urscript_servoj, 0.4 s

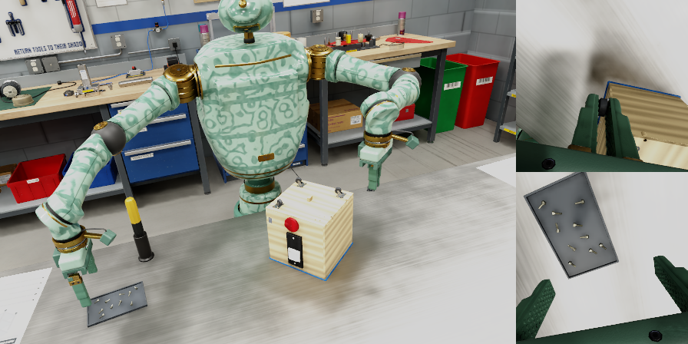R joints 74 52 -70 41 109 -97 -73, 532 -565 115, -1 -1 -100, 100 0 -1, 105. L joints 86 38 -80 91 120 -114 128, 521 202 206, -2 0 -100, 62 -78 -1, 10. Torso joints 331. Base. Camera 1303 -293 730, -87 19 -46, 26 96 -9
servoj([1.2910, 0.9151, -1.2151, 0.7160, 1.8989, -1.6925, -1.2793]) # right
rq_move(12) # right
servoj([1.5034, 0.6643, -1.4021, 1.5900, 2.0891, -1.9958, 2.2394]) # left
rq_move(233) # left
set_torso([0.331])
set_base([0.000, 0.000, 0.0000])

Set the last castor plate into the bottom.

servoj([1.2909, 0.9143, -1.2146, 0.7136, 1.8997, -1.6924, -1.2809]) # right
servoj([1.5360, 0.3519, -1.3971, 1.3162, 2.0750, -2.0233, 2.0430]) # left
rq_move(255) # left
set_base([0.000, 0.000, 0.0001])
